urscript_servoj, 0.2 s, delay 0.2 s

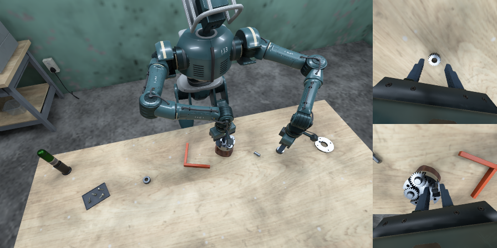R joints 94 19 -103 99 92 -78 67, 422 -26 96, 0 0 -100, 23 -97 0, 25. L joints 85 50 -98 91 87 -78 78, 498 278 56, 0 0 -100, 60 -80 0, 52. Torso joints 332. Base. Camera 875 -250 907, -59 8 -80, 21 98 -5
servoj([1.6426, 0.3320, -1.7912, 1.7336, 1.6017, -1.3664, 1.1622]) # right
rq_move(197) # right
servoj([1.4851, 0.8772, -1.7121, 1.5822, 1.5104, -1.3638, 1.3634]) # left
rq_move(134) # left
set_torso([0.332])
set_base([0.000, 0.000, 0.0000])

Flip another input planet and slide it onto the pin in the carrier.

servoj([1.7017, 0.3423, -1.7350, 1.7402, 1.6684, -1.4334, 1.1522]) # right
servoj([1.4298, 0.8589, -1.7423, 1.5498, 1.4792, -1.2911, 1.3595]) # left
set_torso([0.335])
